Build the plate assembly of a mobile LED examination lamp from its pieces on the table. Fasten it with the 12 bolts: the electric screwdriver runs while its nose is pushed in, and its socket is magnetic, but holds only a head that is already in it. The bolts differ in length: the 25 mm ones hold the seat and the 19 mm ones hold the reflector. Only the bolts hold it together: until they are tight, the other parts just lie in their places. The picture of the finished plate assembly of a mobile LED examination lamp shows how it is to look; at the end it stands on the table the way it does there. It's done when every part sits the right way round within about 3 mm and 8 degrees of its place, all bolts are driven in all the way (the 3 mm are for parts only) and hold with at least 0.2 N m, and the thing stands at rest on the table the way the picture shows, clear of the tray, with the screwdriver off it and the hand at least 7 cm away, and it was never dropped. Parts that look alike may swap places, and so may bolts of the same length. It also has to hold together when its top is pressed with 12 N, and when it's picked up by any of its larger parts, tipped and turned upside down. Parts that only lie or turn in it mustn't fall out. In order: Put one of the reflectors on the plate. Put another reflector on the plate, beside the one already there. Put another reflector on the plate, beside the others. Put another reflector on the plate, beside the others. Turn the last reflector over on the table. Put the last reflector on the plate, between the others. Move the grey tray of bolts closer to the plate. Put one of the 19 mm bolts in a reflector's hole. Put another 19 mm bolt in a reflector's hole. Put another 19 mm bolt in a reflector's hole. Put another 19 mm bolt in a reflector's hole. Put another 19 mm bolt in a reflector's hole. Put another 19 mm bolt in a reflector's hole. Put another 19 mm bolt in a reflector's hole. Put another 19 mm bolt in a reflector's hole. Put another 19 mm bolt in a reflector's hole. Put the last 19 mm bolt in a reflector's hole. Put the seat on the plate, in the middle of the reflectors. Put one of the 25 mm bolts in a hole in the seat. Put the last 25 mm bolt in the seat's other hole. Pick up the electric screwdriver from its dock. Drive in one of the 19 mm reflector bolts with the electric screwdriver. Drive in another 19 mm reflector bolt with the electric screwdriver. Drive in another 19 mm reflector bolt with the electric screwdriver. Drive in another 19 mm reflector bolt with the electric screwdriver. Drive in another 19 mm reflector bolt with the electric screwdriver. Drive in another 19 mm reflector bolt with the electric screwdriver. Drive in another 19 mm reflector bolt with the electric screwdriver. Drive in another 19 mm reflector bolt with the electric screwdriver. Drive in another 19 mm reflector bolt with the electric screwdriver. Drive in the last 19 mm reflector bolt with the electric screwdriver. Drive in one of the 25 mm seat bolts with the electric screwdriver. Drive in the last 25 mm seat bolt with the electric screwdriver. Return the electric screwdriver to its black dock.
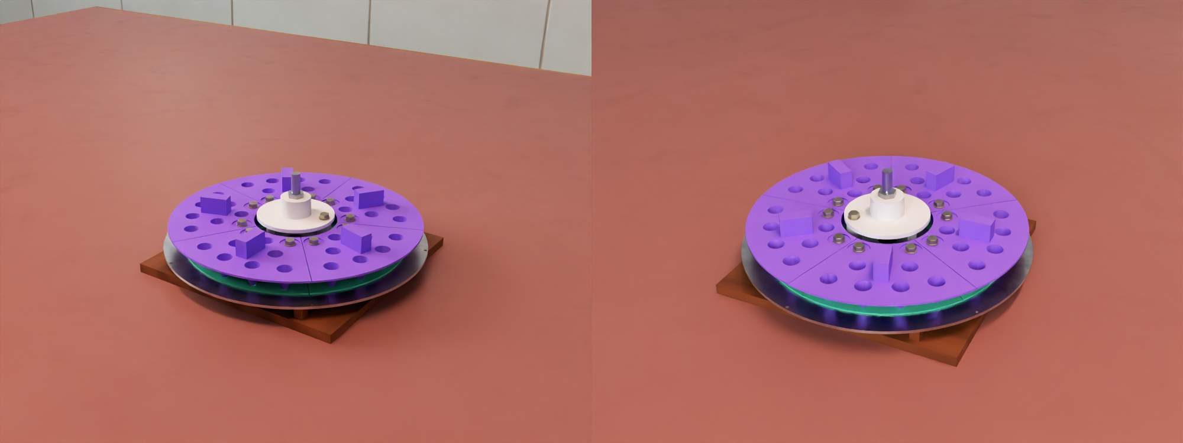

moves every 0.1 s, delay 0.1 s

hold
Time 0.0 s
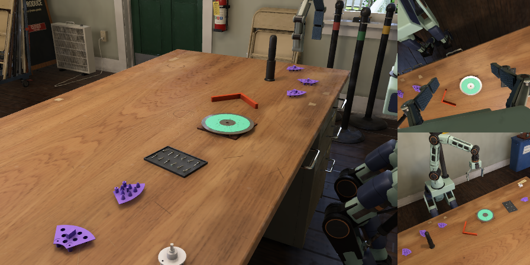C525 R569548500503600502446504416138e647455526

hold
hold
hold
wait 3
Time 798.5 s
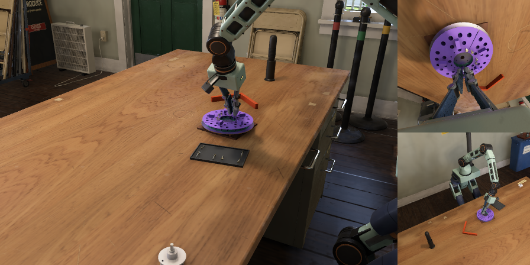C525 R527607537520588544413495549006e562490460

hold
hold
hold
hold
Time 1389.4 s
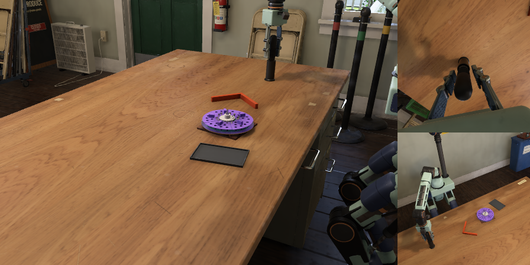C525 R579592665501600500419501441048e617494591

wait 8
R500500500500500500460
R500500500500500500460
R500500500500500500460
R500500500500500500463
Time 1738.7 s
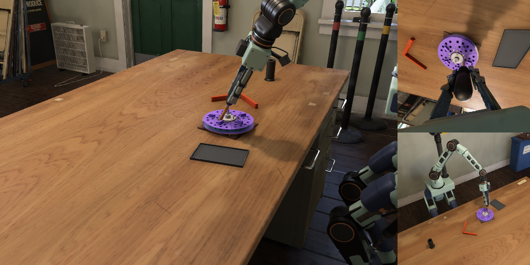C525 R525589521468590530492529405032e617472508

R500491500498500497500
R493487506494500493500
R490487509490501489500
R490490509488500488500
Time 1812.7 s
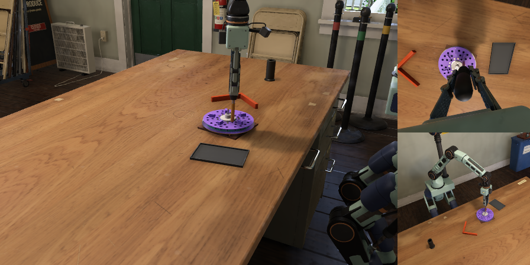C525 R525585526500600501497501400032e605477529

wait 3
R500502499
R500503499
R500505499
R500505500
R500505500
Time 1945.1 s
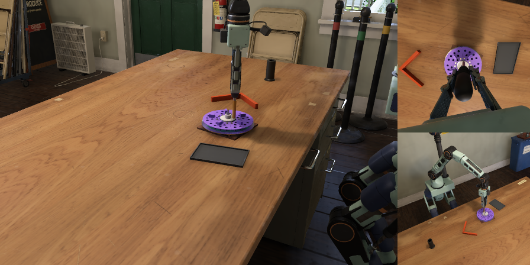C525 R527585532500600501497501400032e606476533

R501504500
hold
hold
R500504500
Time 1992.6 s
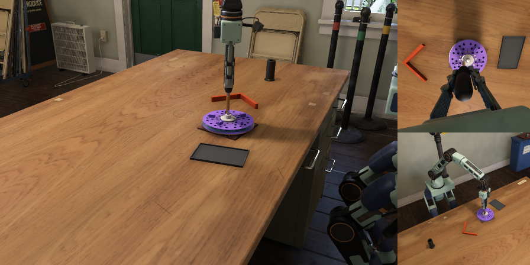C525 R522584539500600500497500400032e603479537

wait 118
R500501500
R500502500
R500503500
R500504500
R500504500
hold
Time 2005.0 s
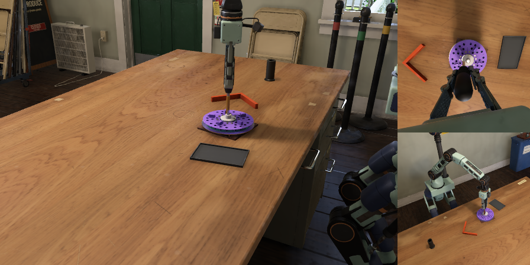C525 R522584539500600500497500400032e603479537

hold
R500504500
hold
hold
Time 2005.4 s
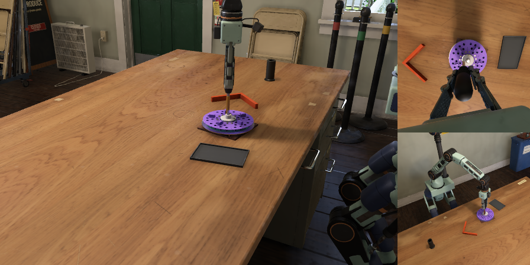C525 R522584539500600500497500400032e603479537

hold
R500504500
hold
hold
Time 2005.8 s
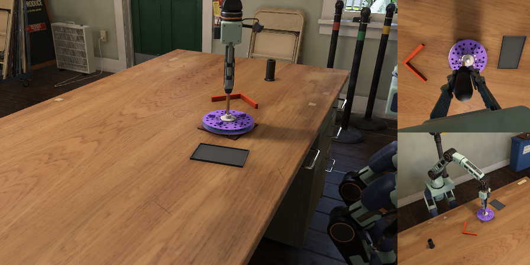C525 R522584539500600500497500400032e603479537

hold
R500504500
hold
hold
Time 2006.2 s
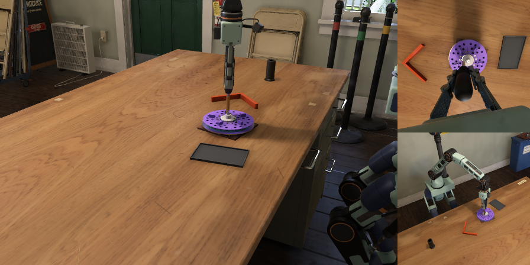C525 R522585539500600500497500400032e603479537

hold
hold
hold
hold
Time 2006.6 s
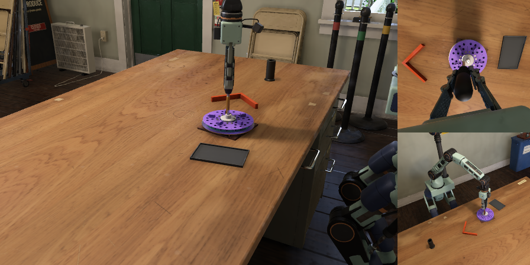C525 R522585539500600500497500400032e603479537

R500504501
hold
hold
hold
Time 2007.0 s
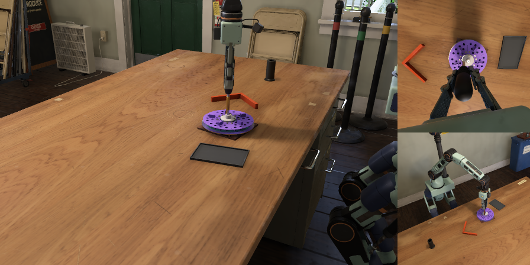C525 R522585539500600500497500400032e603479537

R500504500
hold
hold
hold
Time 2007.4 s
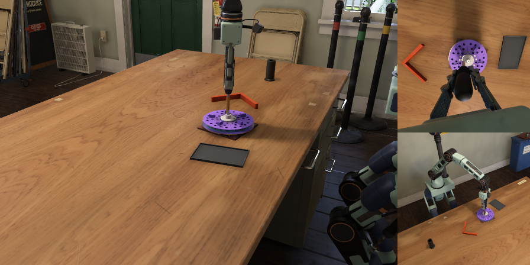C525 R522585539500600500497500400032e603479537

hold
R500504500
hold
hold
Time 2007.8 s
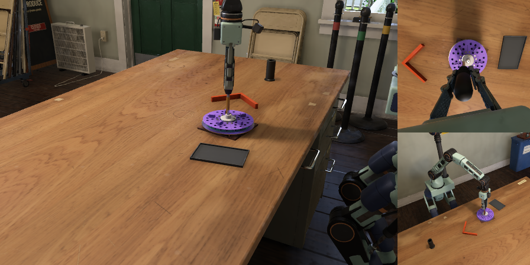C525 R522585539500600500497500400032e603479537

R500504500
hold
hold
hold
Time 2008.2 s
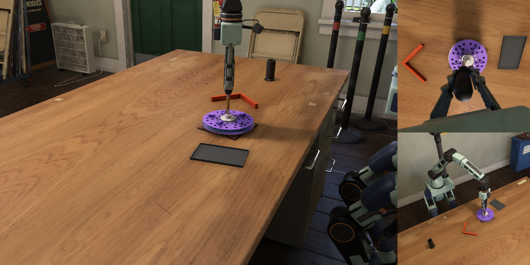C525 R522585539500600500497500400032e602479537

hold
hold
R501504500
hold
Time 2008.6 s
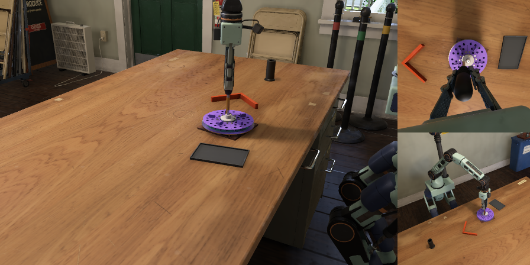C525 R522585539500600500497500400032e603479537

hold
hold
hold
hold
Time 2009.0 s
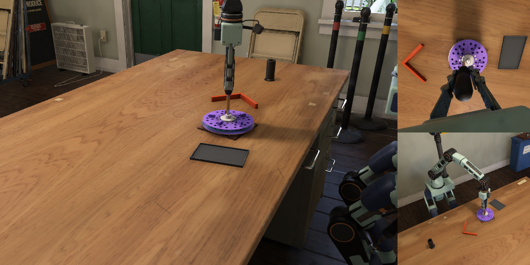C525 R522585539500600500497500400032e603479537

hold
hold
hold
R500504500
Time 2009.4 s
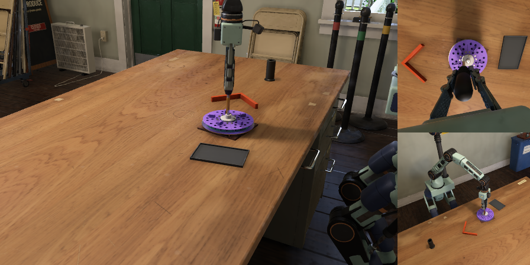C525 R522585539500600500497500400032e603479537

hold
hold
R500504500
hold
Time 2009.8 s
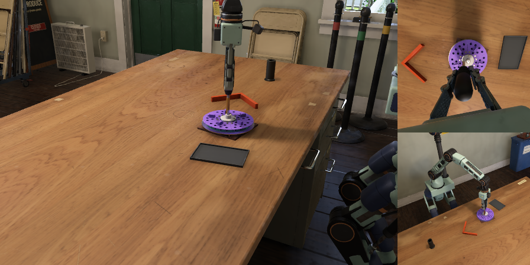C525 R522586539500600500497500400032e602479537

hold
R500504500
hold
hold
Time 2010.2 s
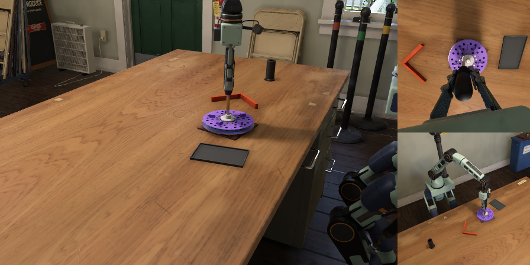C525 R522586539500600500497500400032e602480537

hold
hold
R500502500
R500499500
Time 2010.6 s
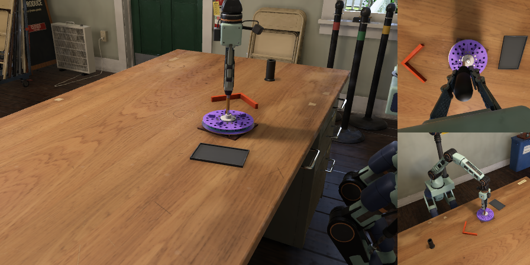C525 R522586539500600500498500400032e602480537

R500499500
hold
R500500500
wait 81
R500501500
R499503500
R500505500
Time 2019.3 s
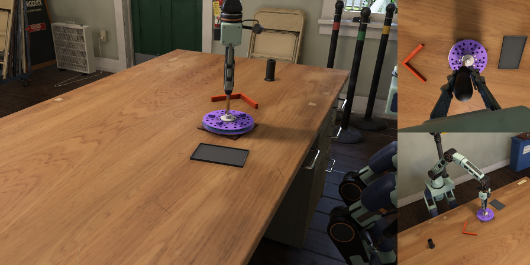C525 R522585539500600500497500400032e602480537

R500506501
hold
hold
hold
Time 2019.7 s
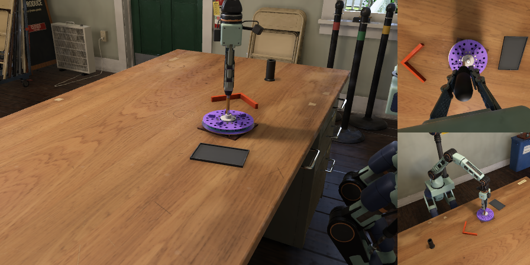C525 R522586539500600500498500400032e602480537

R499504500
hold
R500504500
R500504500
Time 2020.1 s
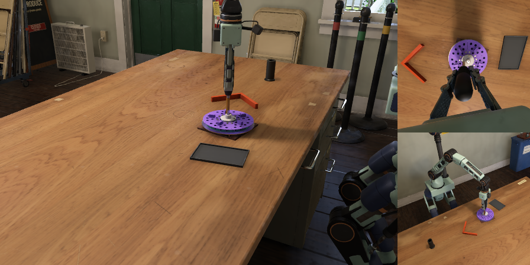C525 R522586539500600500497500400032e602480537

hold
hold
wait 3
R500502500
R500500501
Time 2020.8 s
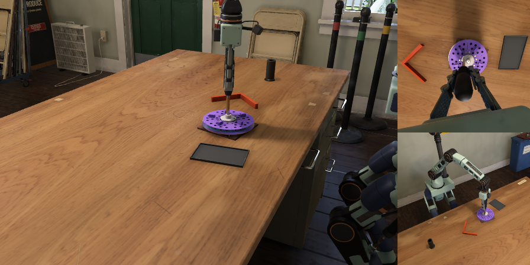C525 R522586539500600500497500400032e602480537

R500500501
hold
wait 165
R500501500
R501501500500500501500
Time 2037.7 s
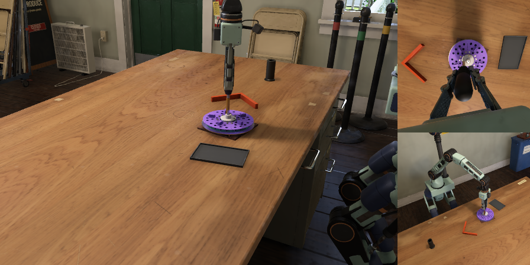C525 R522585539500600500497500400032e602479537

R505501500501500505500
R510501499502500510500
R514501497504500514500
R516503496504500516500
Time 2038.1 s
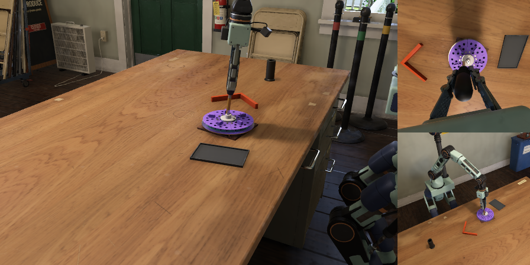C525 R526586538485599503497503400032e612471535

R516504497504500516500
R515505497503500514500
R512506498502500511500
R509505498502500507500
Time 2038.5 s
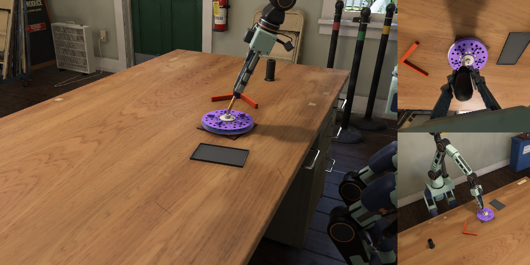C525 R533587537460591509496508400032e625463529

R505503499
R502500499
R502497499
R500494500499500498500
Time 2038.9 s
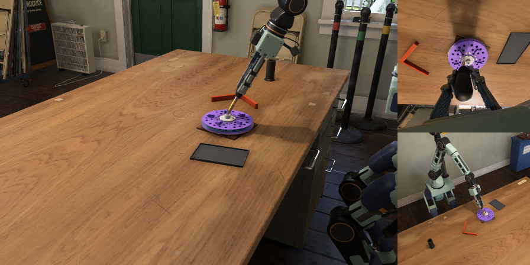C525 R535587536459591509496508400032e626462528

R492490502498501492500
R484488503497500485500
R481488503496500482500
R481487504495500482500
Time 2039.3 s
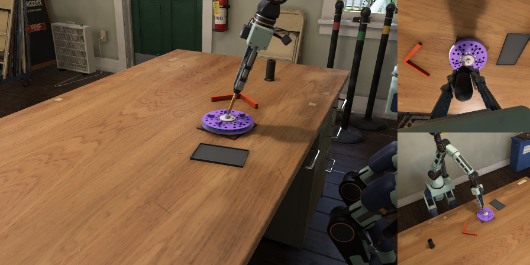C525 R529583537478597506496505400032e618466533

R481485504495500483500
R483486504496500484500
R490492502498500491500
hold
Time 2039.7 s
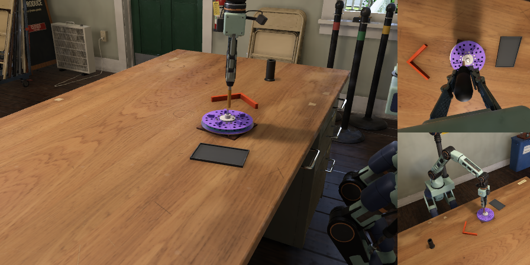C525 R522578539500600500497500400032e605477537

R501498500
hold
hold
hold
hold
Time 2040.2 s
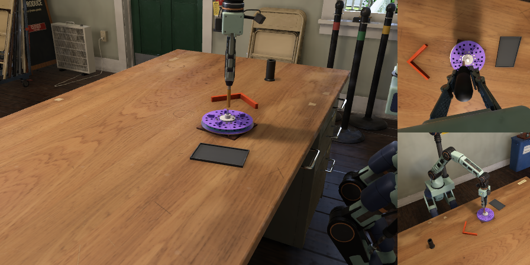C525 R523578539499600500497500400032e606476537

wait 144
R500498500
R500495500
R500491503
R500487509500501500500
R501486519500503500500
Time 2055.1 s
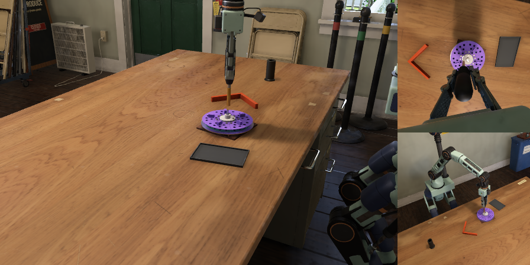C525 R523576540499600500497500400032e606476537

R503487530500505500500
R504489539500507500500
R504492547500509500500
R505495552500509499500
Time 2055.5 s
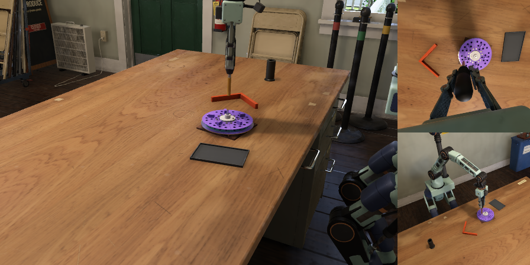C525 R524571554499600501488500401032e608475543

R506496551500509500500
R507496550500509500500e500503514
R510496551501510500500
R511497551501510500500
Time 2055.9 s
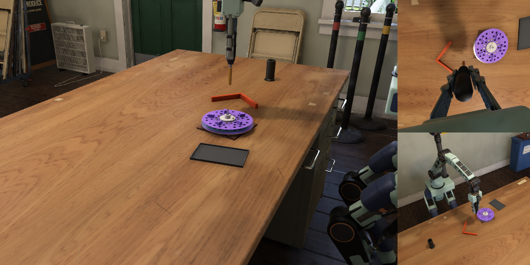C525 R527569577500600500474500403032e608477550

R513495550500510500500
R514495550500509500500
R515496551501509500500
R517496550501510500500
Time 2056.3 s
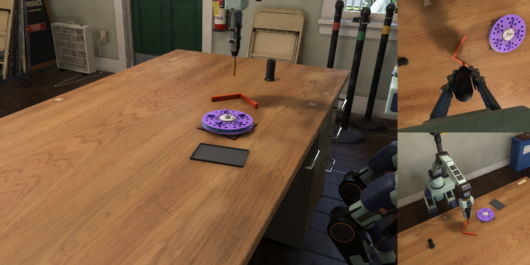C525 R533568599500600500460500408032e608479559

R521495550501510500500
R524495548500510500500
R525495546500510500500
R526494545501510500500
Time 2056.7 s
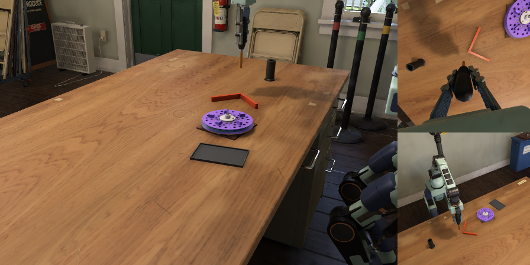C525 R544566623500600500445500417032e611481568

R528494545501510500500
R530494543500510500500
R532494542500510500500
R533495540500510500500
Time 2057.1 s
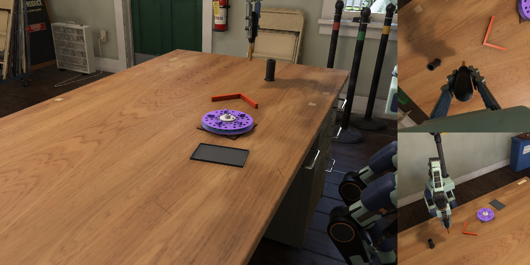C525 R555564640500600500434500425032e615483577

R534497538500510500500
R535499537501510500500
R534499535501509500500
R529500530501507500500
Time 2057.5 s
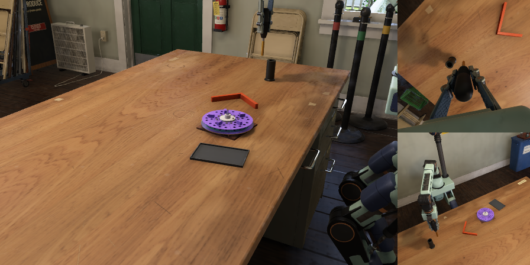C525 R570563656500600501423500436032e620485585

R521504522500505499500
R513506514500504499500
R507506507
R503503502
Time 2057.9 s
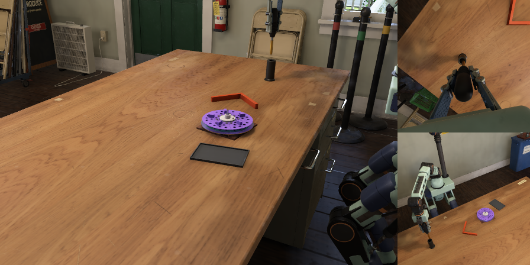C525 R578565665501600501419501442032e622488589

hold
R500499499
hold
R500499500
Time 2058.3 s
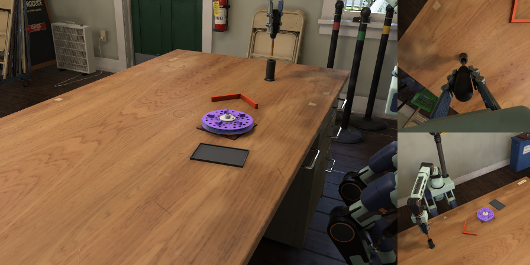C525 R578566665501600501419501442032e622487589

hold
hold
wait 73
R500502499
R500505499
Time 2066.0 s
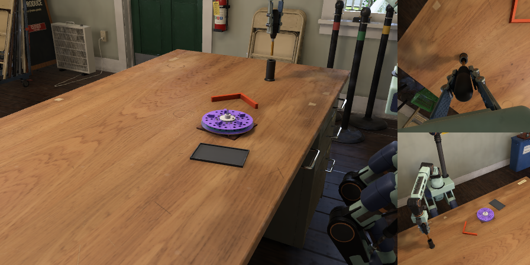C525 R578566665501600501419501442032e622487589

R500510499
R501514499
R501519499
R500522500
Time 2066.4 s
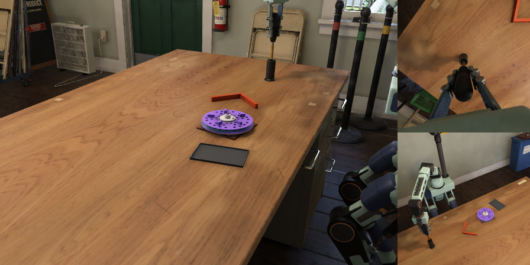C525 R579571665501600501419501442032e621488589

R500526500
R500527500
R501526500
R501524500
